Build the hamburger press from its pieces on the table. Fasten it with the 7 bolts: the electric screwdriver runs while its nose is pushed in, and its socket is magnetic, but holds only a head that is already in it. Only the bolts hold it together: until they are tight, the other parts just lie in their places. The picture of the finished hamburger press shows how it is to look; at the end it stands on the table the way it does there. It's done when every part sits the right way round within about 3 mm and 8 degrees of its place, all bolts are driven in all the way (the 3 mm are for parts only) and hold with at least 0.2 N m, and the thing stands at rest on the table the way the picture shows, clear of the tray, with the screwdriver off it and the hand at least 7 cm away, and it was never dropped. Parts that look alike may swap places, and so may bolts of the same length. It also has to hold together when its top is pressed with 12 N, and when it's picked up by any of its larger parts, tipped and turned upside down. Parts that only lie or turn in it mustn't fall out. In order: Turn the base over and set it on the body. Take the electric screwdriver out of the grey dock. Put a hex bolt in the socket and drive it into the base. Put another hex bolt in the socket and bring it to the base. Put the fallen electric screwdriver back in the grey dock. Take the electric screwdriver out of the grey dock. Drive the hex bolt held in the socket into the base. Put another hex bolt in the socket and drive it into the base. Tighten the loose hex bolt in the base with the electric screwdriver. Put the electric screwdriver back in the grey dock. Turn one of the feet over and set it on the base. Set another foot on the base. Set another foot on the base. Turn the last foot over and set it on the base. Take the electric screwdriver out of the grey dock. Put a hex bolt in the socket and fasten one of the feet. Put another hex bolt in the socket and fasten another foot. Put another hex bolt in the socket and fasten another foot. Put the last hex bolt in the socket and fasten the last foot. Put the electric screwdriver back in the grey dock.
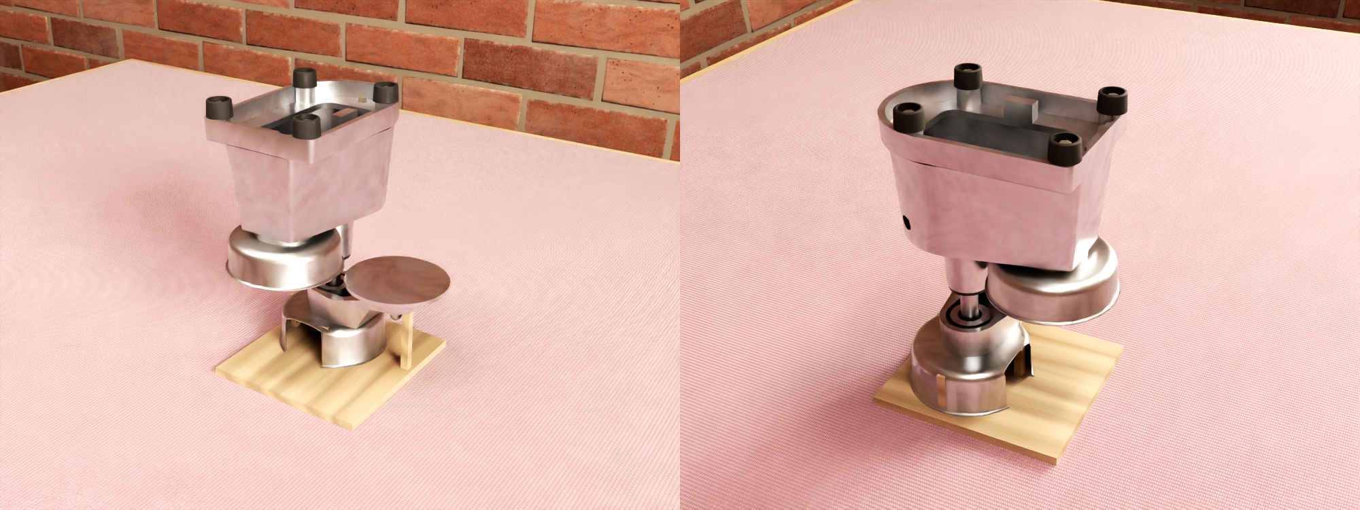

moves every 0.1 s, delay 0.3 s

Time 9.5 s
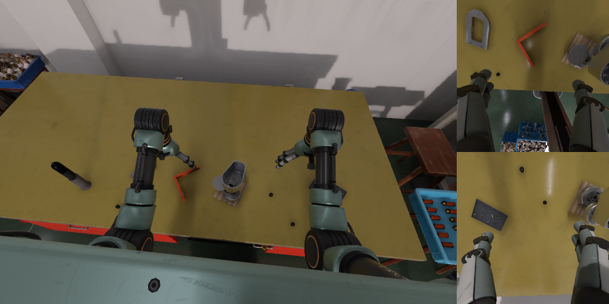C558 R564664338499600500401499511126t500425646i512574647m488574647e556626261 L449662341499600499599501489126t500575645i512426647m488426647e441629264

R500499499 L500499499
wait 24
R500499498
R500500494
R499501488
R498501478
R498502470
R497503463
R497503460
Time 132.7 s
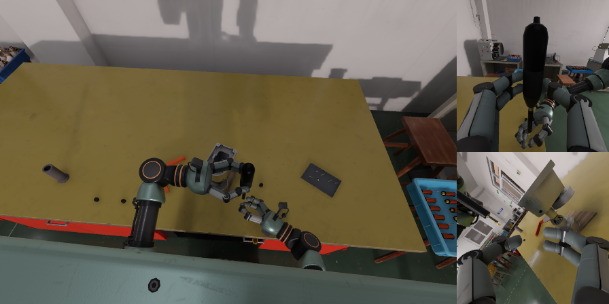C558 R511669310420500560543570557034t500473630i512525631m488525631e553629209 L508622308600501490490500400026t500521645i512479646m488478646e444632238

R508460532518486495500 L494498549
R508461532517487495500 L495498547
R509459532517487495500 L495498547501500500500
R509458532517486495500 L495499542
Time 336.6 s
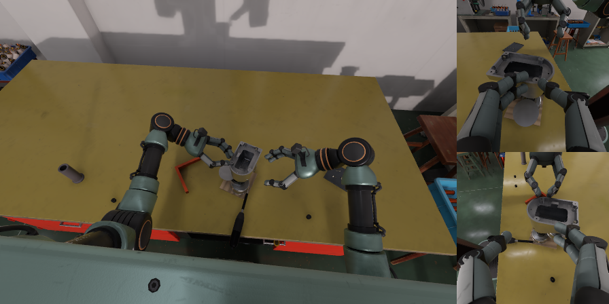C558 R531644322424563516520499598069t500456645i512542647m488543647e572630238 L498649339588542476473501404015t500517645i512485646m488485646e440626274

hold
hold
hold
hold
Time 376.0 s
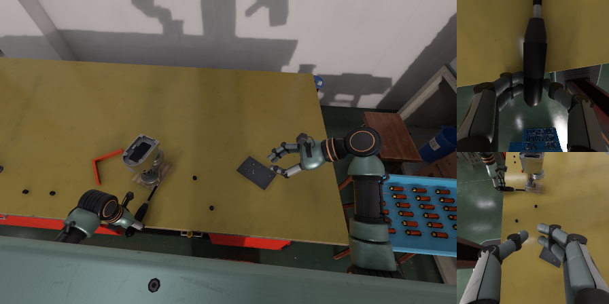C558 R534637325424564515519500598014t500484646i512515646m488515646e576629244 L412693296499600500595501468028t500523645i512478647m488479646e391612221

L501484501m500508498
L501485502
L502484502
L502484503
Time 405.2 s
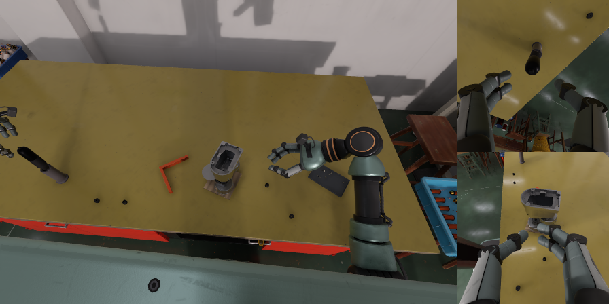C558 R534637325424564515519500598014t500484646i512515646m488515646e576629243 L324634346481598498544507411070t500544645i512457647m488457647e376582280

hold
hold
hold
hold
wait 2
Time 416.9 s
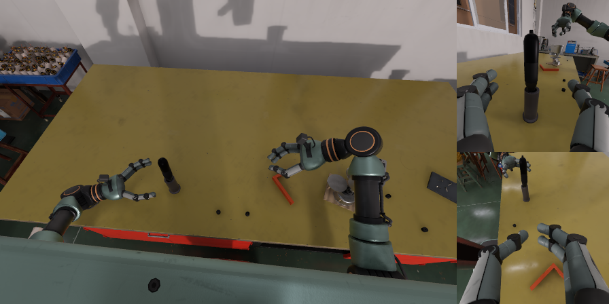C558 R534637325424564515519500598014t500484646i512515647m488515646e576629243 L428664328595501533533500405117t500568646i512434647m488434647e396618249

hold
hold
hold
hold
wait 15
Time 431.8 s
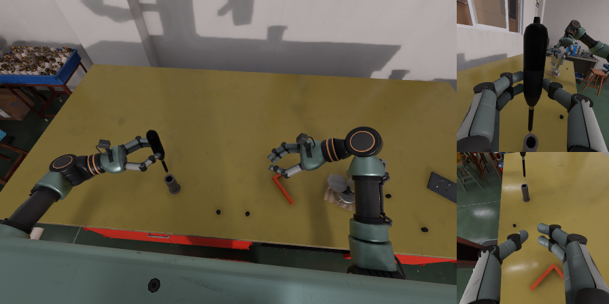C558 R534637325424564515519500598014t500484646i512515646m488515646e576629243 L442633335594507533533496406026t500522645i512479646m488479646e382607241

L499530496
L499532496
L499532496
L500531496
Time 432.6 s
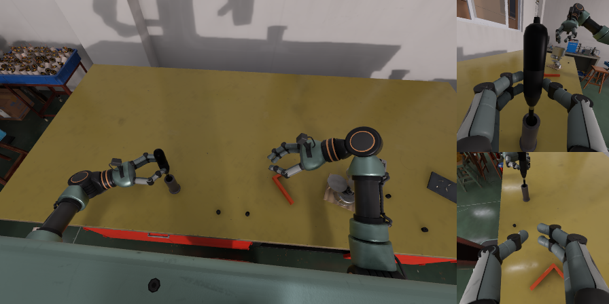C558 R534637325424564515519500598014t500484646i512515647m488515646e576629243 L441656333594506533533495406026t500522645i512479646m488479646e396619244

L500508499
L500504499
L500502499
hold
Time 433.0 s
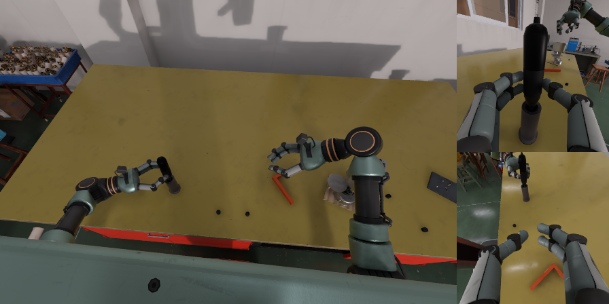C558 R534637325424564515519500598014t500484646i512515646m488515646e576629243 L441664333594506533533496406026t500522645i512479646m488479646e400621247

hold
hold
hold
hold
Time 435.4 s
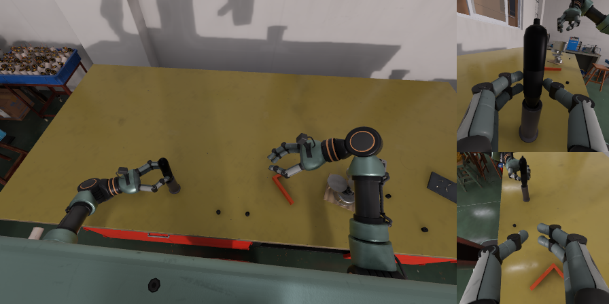C558 R534637325424564515519500598014t500484646i512515646m488515646e576629243 L441665333594507533533496406033t500526646i512476646m488476647e400621247

hold
hold
hold
hold
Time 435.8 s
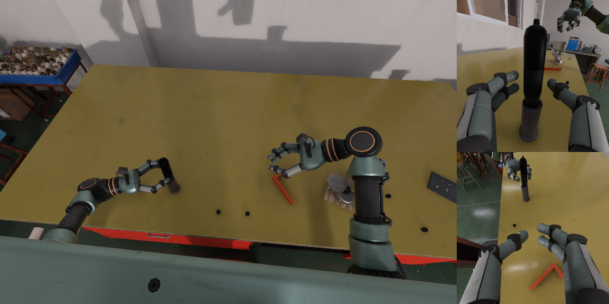C558 R534637325424564515519500598014t500484646i512515646m488515646e576629243 L441665333594507533533496406048t500533646i512468646m488468647e400621248

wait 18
L501499499
hold
L502499500
L503499500
L503498501
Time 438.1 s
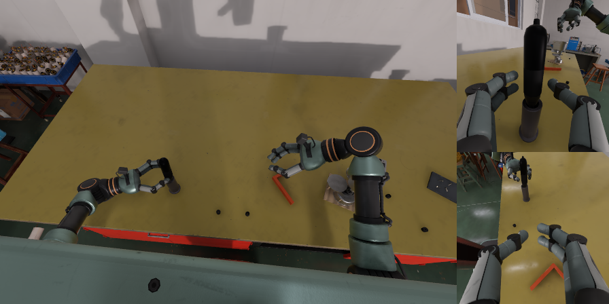C558 R534637325424564515519500598014t500484646i512515646m488515646e576629243 L441665333594507533533496406048t500533646i512468646m488468647e400621247

hold
L501499499
hold
hold
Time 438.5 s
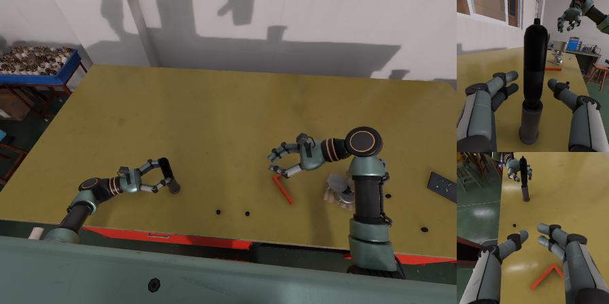C558 R534637325424564515519500598014t500484646i512515646m488515646e576629243 L442665333594507533533496406048t500533646i512468646m488468647e400622248

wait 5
Lt500495500i500505500m500505500
hold
Lt500495500m500505500
Lt500495500i500505500m500505500
Lt500495500i500505500m500505500
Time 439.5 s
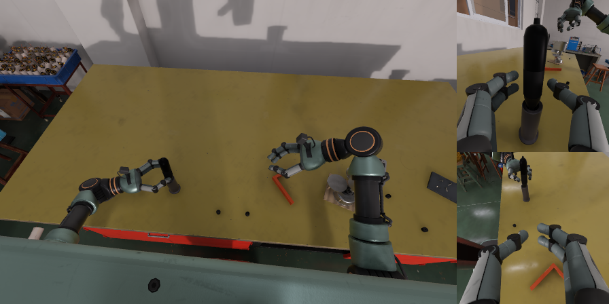C558 R534637325424564515519500598014t500484646i512515646m488515646e576629243 L442665333594507533533496406042t500530646i512471646m488471647e401622248

Lt500495500i500505500m500505500
Lt500495500i500505500m500505500
Lt500499500i500505500m500505500
Lt500495498i500503499m500504499
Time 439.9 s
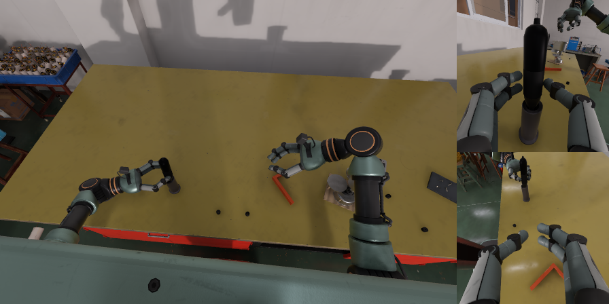C558 R534637325424564515519500598014t500484646i512515646m488515646e576629243 L442665333594507533533496406031t500524646i512477647m488477647e401622248

Lt500485495i500509497m500510497
Lt500476490i500515494m500516494
Lt500475489i500518493m500518493
Lt500475489i500519493m500520492
Lt500476490
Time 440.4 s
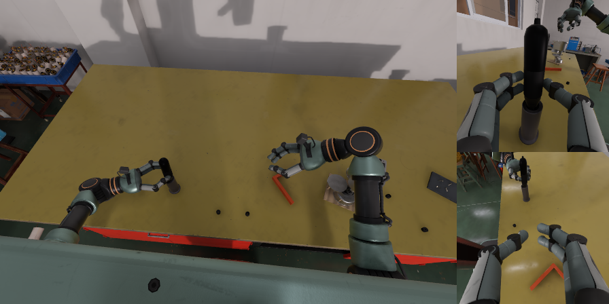C558 R534637325424564515519500598014t500484646i512515646m488515646e576629243 L442665333594507533533496406028t500523645i512478646m488479647e400622248

hold
hold
L501498500
L501496500
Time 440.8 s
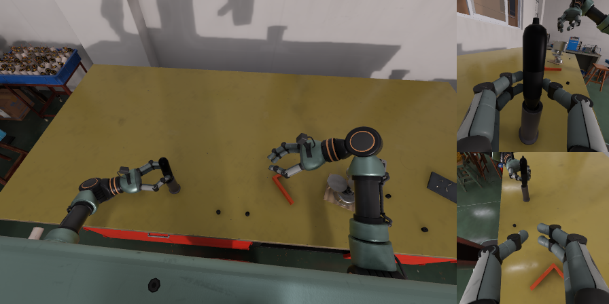C558 R534637325424564515519500598014t500484646i512515646m488515646e576629243 L442665333594507533533496406026t500522645i512478646m488479647e401622248

L501492500
L501487500
L501481500
L501476500
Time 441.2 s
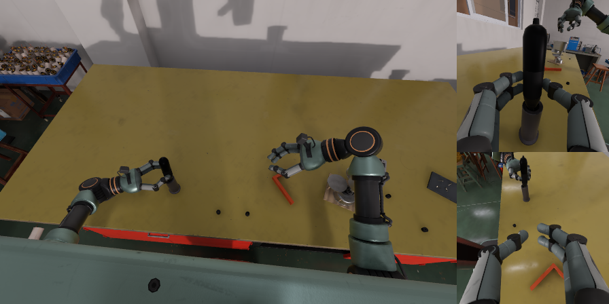C558 R534637325424564515519500598014t500484646i512515646m488515646e576629243 L442664333594507533533495406026t500522645i512478646m488479647e400621247

L501470500
L501465500
L502462501
L502461502
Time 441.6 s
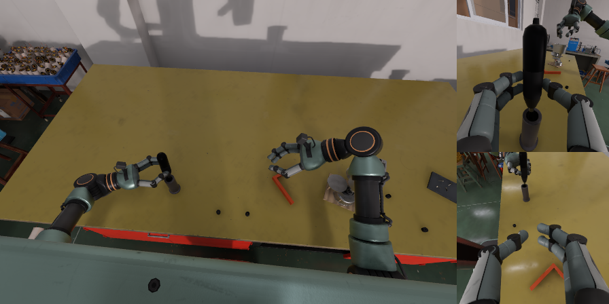C558 R534637325424564515519500598014t500484646i512515646m488515646e576629243 L442656334594507533533496406026t500522645i512478646m488479647e395619244

L502462502
L501464501
L501472499
L501480499
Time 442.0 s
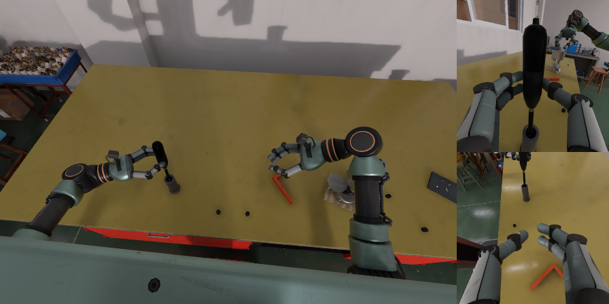C558 R534637325424564515519500598014t500484646i512515646m488515646e576629243 L443640335594507533533496406026t500522645i512478646m488479647e387612241

L501489499
hold
hold
Lt500477491
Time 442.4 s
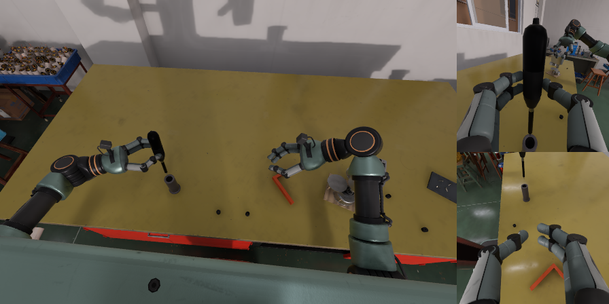C558 R534637325424564515519500598014t500484646i512515646m488515646e576629243 L443632335594507533533496406026t500522645i512478646m488479647e381606241

hold
hold
hold
Li500519493
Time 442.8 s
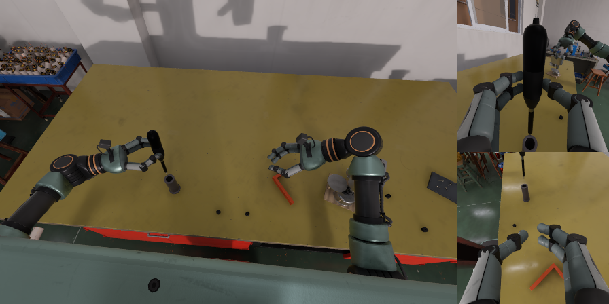C558 R534637325424564515519500598014t500484646i512515646m488515646e576629243 L443632335594507533533495406026t500522645i512479646m488479647e381606240

hold
hold
hold
hold
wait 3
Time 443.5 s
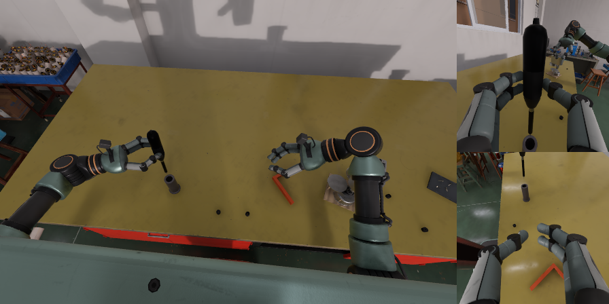C558 R534637325424564515519500598014t500484646i512515647m488515646e576629243 L443632335594507533533496406026t500522645i512479646m488479647e381606241

hold
hold
hold
hold
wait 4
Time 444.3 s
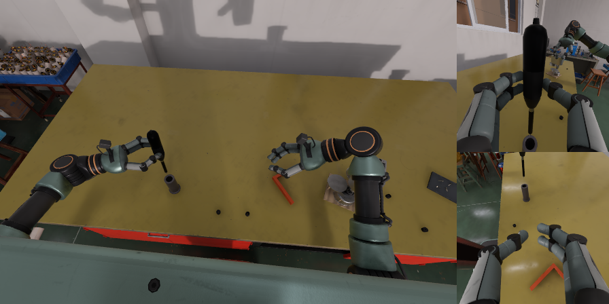C558 R534637325424564515519500598014t500484646i512515647m488515646e576629243 L443632335594507533533496406026t500522645i512479646m488479647e381606241

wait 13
Lm500520492
hold
hold
hold
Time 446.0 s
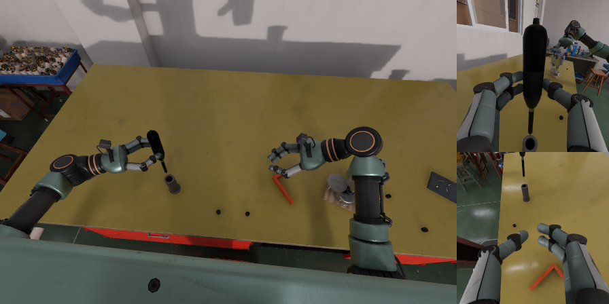C558 R534637325424564515519500598014t500484646i512515646m488515646e576629243 L443632335594507533533496406026t500522645i512479646m488479646e381606241

Rt500499500i500501500
Rt500490503i500510503m500510503
Rt500474506i500529506m500530506
Rt500456503i500543503m500543503
Rt500453498i500543499m500543499
Ri500534495m500533495
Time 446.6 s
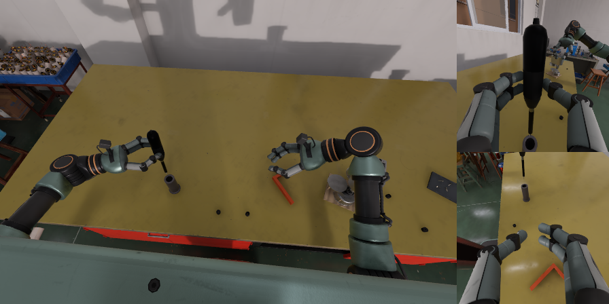C558 R534637325424564515519500598033t500475649i512525650m488525650e576629243 L443632335594507533533496406026t500522645i512479646m488479646e381606241

Rt500482495i500521495m500521495
Rt500490497
Rt500494498
Rt500497499
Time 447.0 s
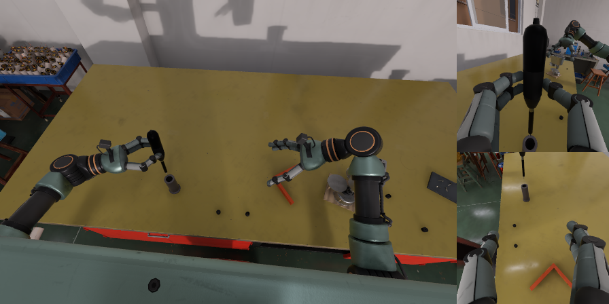C558 R534637325424564515519500598123t500429647i512570648m488569648e576629243 L443632335594507533533496406026t500522645i512479646m488479646e381606241

Rt500501500 B500498500
Rt500501500 B500491500
B500481500
B500470500
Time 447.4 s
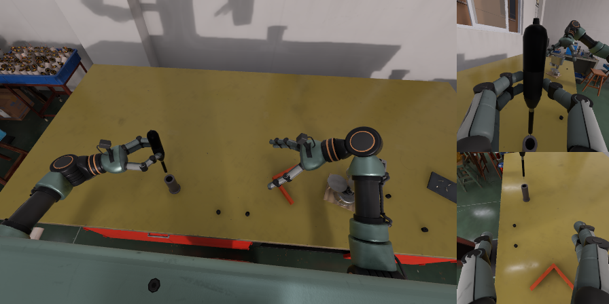C558 R534637325425564515519500598126t500425646i512574647m488574647e576629243 L443632335594507533533495406026t500522645i512479646m488479646e381606241

B500460500
B500450500
B500443501
L501498499 B499437501
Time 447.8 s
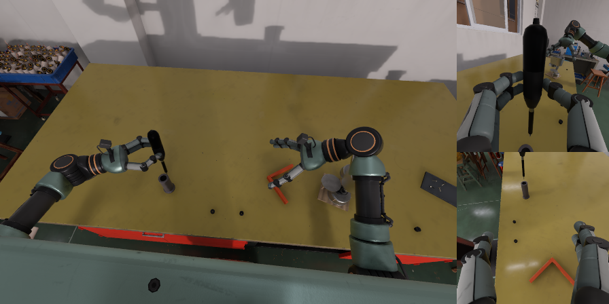C558 R535637325425564515519500598126t500425646i512574647m488574647e578629243 L444632335594507533533495406026t500522645i512479646m488479646e383606240

B499434500
B499431500
B500429500
B500429501
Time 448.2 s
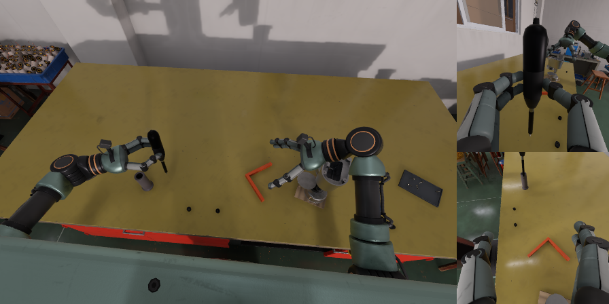C558 R534637325424564515519500598126t500425646i512574647m488574647e576629243 L443632335594507533533495406026t500522645i512479646m488479646e381606240

B500431501
B499434501
B499437500
Li500520493 B499445500
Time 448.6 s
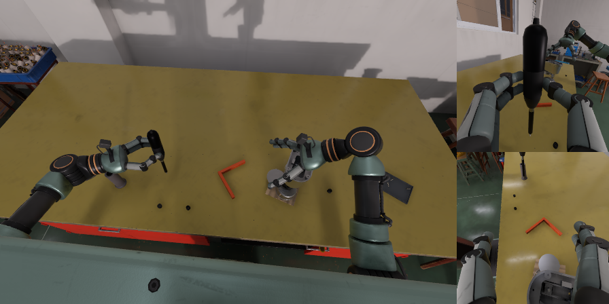C558 R533637325424564515519500598126t500425646i512574647m488574647e575629243 L443632335594507533533496406026t500522645i512479646m488479646e381606241

B500453500
B500461500
Li500519493 B500471500
B500481500
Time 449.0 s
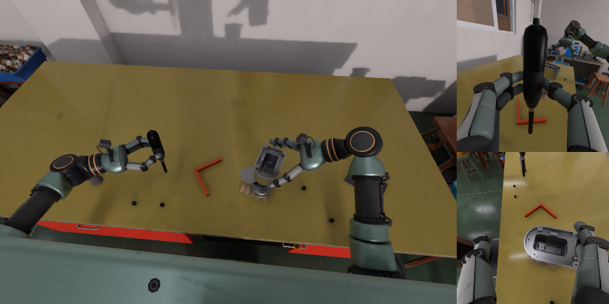C558 R533637325424563515519500598126t500425646i512574647m488574647e574629244 L443631335594507533533496406026t500522645i512479646m488479646e380606241

B500492500
hold
hold
hold
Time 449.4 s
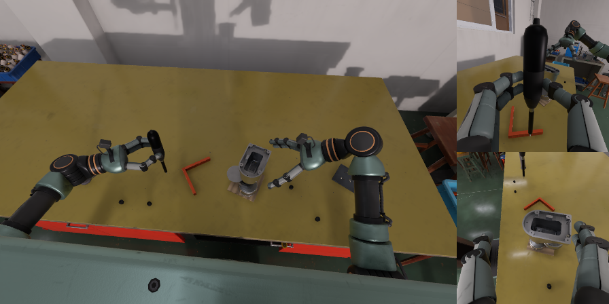C558 R533637325424563515519500598126t500425646i512574647m488574647e574629243 L443631335594507533533496406026t500522645i512479646m488479646e380606241

hold
hold
hold
hold
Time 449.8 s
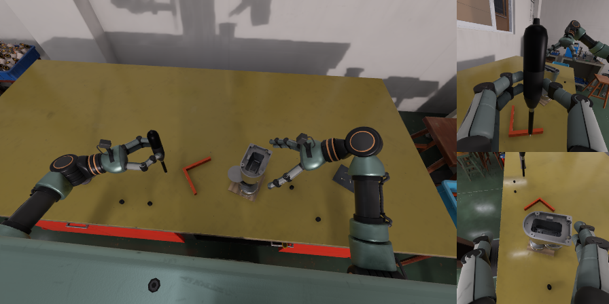C558 R534637325425564515519500598126t500425646i512574647m488574647e576629243 L443632335594507533533495406026t500522645i512479646m488479646e382606241

hold
hold
hold
hold
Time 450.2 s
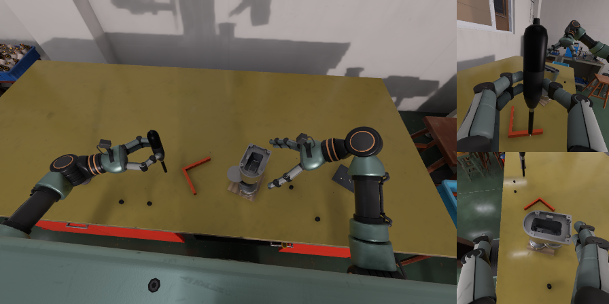C558 R534637325424564515519500598126t500425646i512574647m488574647e576629243 L443632335594507533533496406026t500522645i512479646m488479646e381606241

hold
L501497499
L501494499
L501488499
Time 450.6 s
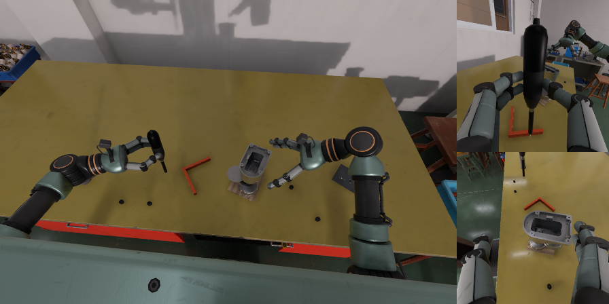C558 R534637325424564515519500598126t500425646i512574647m488574647e576629243 L443632335594507533533496406026t500522645i512479646m488479646e381606241

L501482498
Rt500501500i500499500m500499500 L501477498
L501473498
R501498499500500501500t500505500i500495500m500495500 L504472498
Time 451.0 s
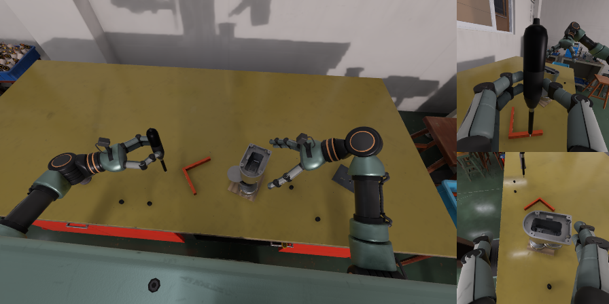C558 R534637325424564515519500598126t500425646i512574647m488574647e576629243 L443628335594507533533496406026t500522645i512479646m488479646e379603241

R501497499500500502500t500505500 L510474497501502500500
R501496499500499503500t500511500i500489500m500489500 L519481496501504499500
R501496499501499504500t500511500i500489500m500489500 L529486495501506499500
R501494499501499504500t500509500i500489500m500489500 L538492494501507498500
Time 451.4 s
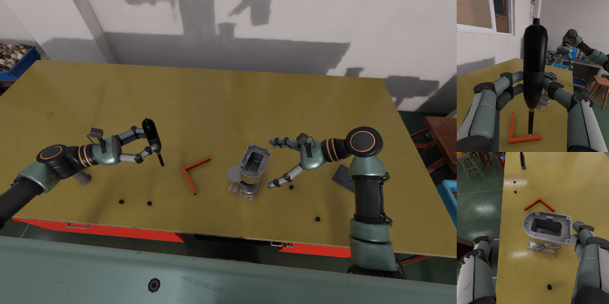C558 R534637325424563515519500598123t500430646i512569647m488569647e576629243 L445618335595507532532496405026t500522645i512479646m488479646e372594242

R501493498501499505500t500506499i500490499m500490499 L545496493501508498500
R501491498501498507500t500505500i500490500m500489500 L548498494501509499500
R502489499501497511500t500505500i500489500m500489500 L551498494502509499500
R502484499501496515500t500507500i500488497m500488496 L552498494502509499500
